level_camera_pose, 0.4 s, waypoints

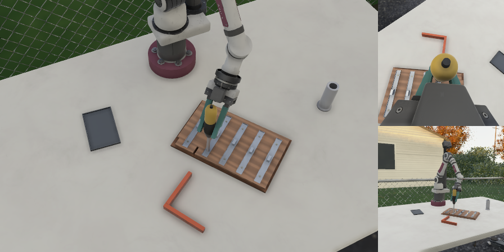R 52 926 611, -31 79 -53, -87 -1 50, 33. Camera 1071, 0 83 56, 100 0 0
R513732403469579447413499550033

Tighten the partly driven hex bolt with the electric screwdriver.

R513733403469579447413500550000
